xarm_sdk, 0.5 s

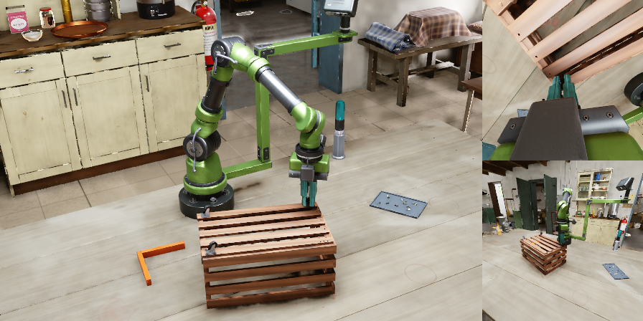R 371 141 176, -1 -1 -100, -62 -78 1, 9. Camera 1514 -548 981, -81 36 -46, 42 90 -4
arm.set_servo_cartesian([371.2, 140.6, 176.0, 179.4, -0.1, -38.5])
arm.set_gripper_position(78)

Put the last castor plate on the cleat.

arm.set_servo_cartesian([370.4, 139.2, 183.1, 179.4, -0.1, -38.5])
arm.set_gripper_position(3)
